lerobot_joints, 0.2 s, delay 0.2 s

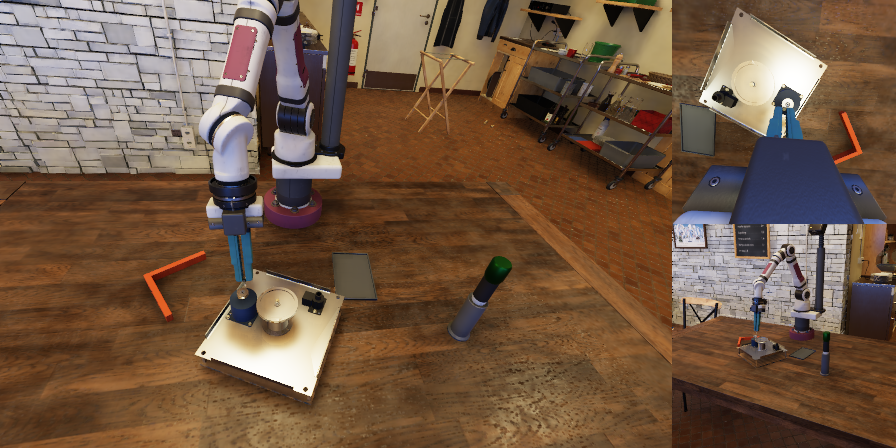R joints 21 19 116 0 40 -38, 372 -115 907, 21 3 -98, -2 -100 -4, 5. Camera 755 -66 1329, -75 20 -62, 17 98 11
{"j1.pos": 20.7, "j2.pos": 19.2, "j3.pos": 116.5, "j4.pos": 0.1, "j5.pos": 39.8, "j6.pos": -37.9, "grip.pos": 6}

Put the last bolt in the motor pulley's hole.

{"j1.pos": 20.6, "j2.pos": 19.7, "j3.pos": 118.1, "j4.pos": 0.0, "j5.pos": 35.2, "j6.pos": -36.9, "grip.pos": 0}
